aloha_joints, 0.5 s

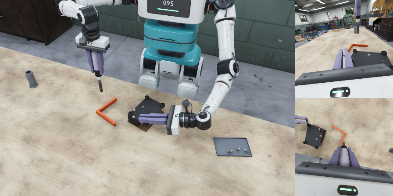R joints 90 47 -76 99 -88 104 54, 469 -233 236, -1 0 -100, -3 -100 0, 30. L joints 43 17 -38 49 -62 70 -95, 571 3 102, 7 -98 -19, -100 -7 0, 8. Torso joints 358. Base. Camera 1271 244 918, -70 -22 -68, -29 96 -1
[0.748, 0.293, -0.656, 0.857, -1.089, 1.228, -1.664, 0.06, 1.564, 0.812, -1.330, 1.727, -1.535, 1.807, 0.945, 0.23, 0.358, 0.000, 0.000, 0.000]

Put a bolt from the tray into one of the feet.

[0.625, 0.288, -0.675, 1.115, -1.174, 1.077, -1.539, 0.00, 1.566, 0.811, -1.329, 1.728, -1.534, 1.809, 0.946, 0.00, 0.357, 0.000, 0.000, 0.000]
